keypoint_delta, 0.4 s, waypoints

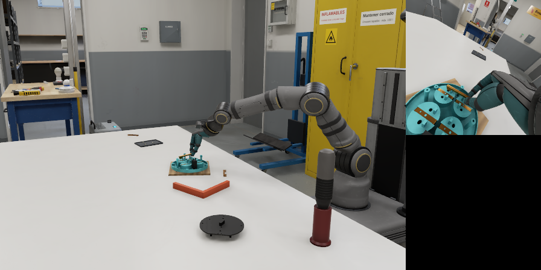R -42 396 1361, -33 94 -8, -40 -7 91, 0, tips 13 32 104, 14 46 104, 6 37 54. Base. Camera 448, 0 23 97, 100 1 0

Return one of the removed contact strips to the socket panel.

R498501511502498481503501482t500506499i501495498 B500500500
